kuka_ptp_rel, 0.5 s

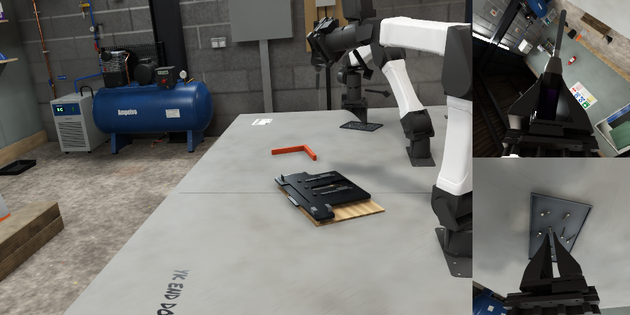R joints -62 38 75 67 90 -55, 222 -675 27, 1 0 -100, 12 99 0, 9. L joints 50 -5 90 15 99 33, 363 -61 371, 74 -65 -17, 50 70 -51, 31. Camera 276 1222 540, 25 -91 -32, -97 -23 -10

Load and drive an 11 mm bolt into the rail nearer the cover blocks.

R: GRIP(9.3)
L: PTP_REL {A1 5.00, A2 -0.36, A3 0.01, A4 -0.79, A5 0.11, A6 1.69}
L: GRIP(21.3)
